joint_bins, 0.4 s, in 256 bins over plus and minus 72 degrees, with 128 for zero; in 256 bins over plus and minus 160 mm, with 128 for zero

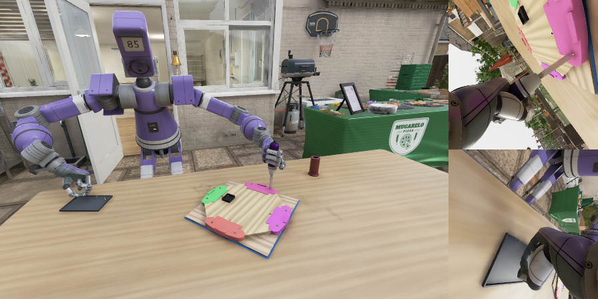R joints 77 75 -66 110 110 -52 -138, 452 -237 27, 63 30 -72, -68 65 -33, 0, tips 17 40 106, 19 50 107, 6 44 66, -10 42 59. L joints 33 66 -6 88 -21 3 -3, 614 525 157, 82 56 -8, -56 83 4, 0, tips 35 -64 102, 20 -37 68, 5 -36 68, -9 -33 62. Torso joints 355. Base. Camera 1214 187 464, -92 17 -36, 19 98 -3

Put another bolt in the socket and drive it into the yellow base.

128 128 128 128 128 128 128 0 128 128 128 128 128 128 128 128 128 128 128 128 128 128 128 128 128 128 128 0 128 128 128 128 128 128 129 127 128 128 128 128 128 128 128 128
